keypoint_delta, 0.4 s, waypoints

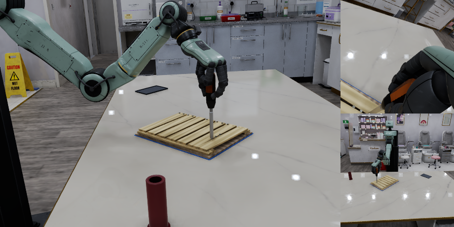R 111 270 999, 0 100 0, 72 0 -70, 19, tips 20 37 149, 31 74 150, 8 77 149, -13 51 67. Base. Camera 445, -2 32 95, 100 5 0

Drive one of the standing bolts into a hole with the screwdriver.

R500503499511501491489501512t504538484i497479492m499482492r500500500 B500500500
